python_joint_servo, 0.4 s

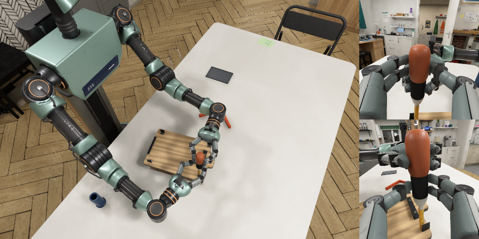R joints 43 10 44 96 -86 -2, 666 -108 202, 18 98 -3, 98 -18 1, 22, tips 0 -19 144, 12 21 147, -12 21 147. L joints 45 -11 46 85 -74 1, 668 -98 245, 16 -99 4, -99 -16 0, 27, tips 0 22 145, 12 -22 145, -12 -22 146. Torso joints 671. Base. Camera 831 -444 1088, -32 46 -83, 86 51 -5
right.servo_j([0.758, 0.177, 0.772, 1.673, -1.509, -0.042])
right.gripper.move(0.022)
right.move_thumb(0.000, -0.019, 0.144)
right.move_index(0.012, 0.021, 0.147)
right.move_middle(-0.012, 0.021, 0.147)
left.servo_j([0.791, -0.185, 0.796, 1.480, -1.285, 0.014])
left.gripper.move(0.027)
left.move_thumb(0.000, 0.022, 0.145)
left.move_index(0.012, -0.022, 0.145)
left.move_middle(-0.012, -0.022, 0.146)
torso.move(0.671)
base.move(0.000, 0.000, 0.000)

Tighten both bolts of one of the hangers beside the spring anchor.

right.servo_j([0.753, 0.178, 0.790, 1.677, -1.504, -0.031])
right.gripper.move(0.008)
right.move_thumb(0.000, 0.011, 0.128)
right.move_index(0.012, -0.008, 0.134)
right.move_middle(-0.012, -0.006, 0.135)
left.servo_j([0.791, -0.186, 0.803, 1.478, -1.289, 0.020])
left.gripper.move(0.012)
left.move_thumb(0.000, -0.008, 0.129)
left.move_index(0.012, 0.004, 0.135)
left.move_middle(-0.012, 0.003, 0.136)
